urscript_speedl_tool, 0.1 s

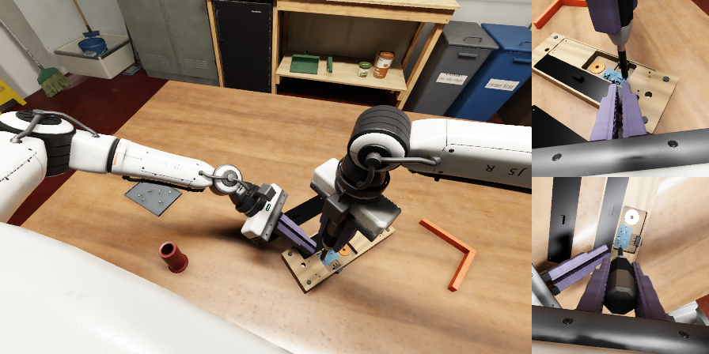R 133 441 210, 0 100 0, 60 0 -80, 30. L 103 542 235, 74 60 -31, -39 0 -92, 6. Base. Head 23 50. Camera 587, 0 77 64, 100 0 0

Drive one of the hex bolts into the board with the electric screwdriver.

speedl(in_tool([0.013, 0.005, 0.041, 0.00, 0.00, 0.00]), a=5) # right
rq_move(215) # right
speedl(in_tool([0.000, 0.000, 0.000, 0.00, 0.00, 0.00]), a=5) # left
rq_move(239) # left
set_base([0.000, 0.000, 0.00])
set_head([0.00, 0.00])
